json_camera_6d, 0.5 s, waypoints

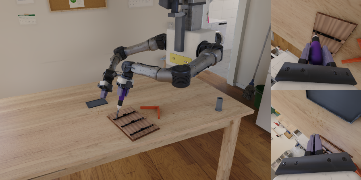R -229 46 1495, -24 92 -30, 56 39 74, 2. L -81 24 1309, -26 94 23, 75 5 66, 34. Base. Camera 763, -4 -90 -43
{"right": {"position": [-0.229, 0.046, 1.495], "rotation": [-0.796, -0.010, 0.605, 0.556, 0.386, 0.736], "gripper": 0.002}, "left": {"position": [-0.081, 0.024, 1.309], "rotation": [-0.606, -0.343, 0.718, 0.752, 0.048, 0.658], "gripper": 0.034}, "base": [0.000, 0.000, 0.000]}

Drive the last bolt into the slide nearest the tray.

{"right": {"position": [-0.169, 0.036, 1.469], "rotation": [-0.928, -0.265, 0.263, 0.042, 0.625, 0.780], "gripper": 0.003}, "left": {"position": [-0.081, -0.007, 1.296], "rotation": [-0.605, -0.348, 0.716, 0.751, 0.047, 0.658], "gripper": 0.001}, "base": [0.000, 0.000, 0.000]}
